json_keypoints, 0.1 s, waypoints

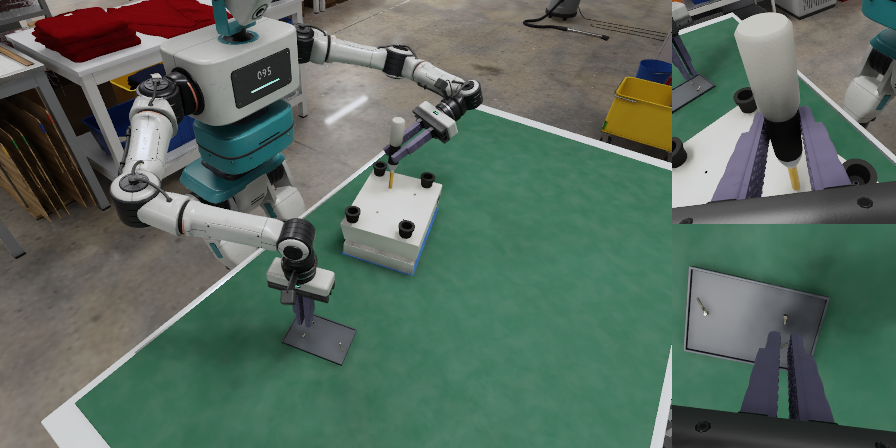R 538 -319 52, -1 2 -100, -94 -33 0, 9. L 463 138 222, -38 -81 -45, -90 43 0, 29. Base. Camera 916 -694 840, -45 58 -68, 79 61 0
{"right": {"points": [538.7, -321.0, 171.5, 551.6, -314.3, 51.5, 524.6, -323.8, 51.5]}, "left": {"points": [509.1, 234.9, 275.9, 440.7, 148.9, 221.7, 485.2, 127.6, 221.7]}, "base": [0.0, 0.0, 0.000]}

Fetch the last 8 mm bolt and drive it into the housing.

{"right": {"points": [540.4, -322.2, 167.0, 553.3, -315.2, 47.0, 524.7, -325.3, 47.1]}, "left": {"points": [508.8, 234.7, 270.7, 453.9, 142.5, 216.1, 471.9, 133.9, 216.1]}}
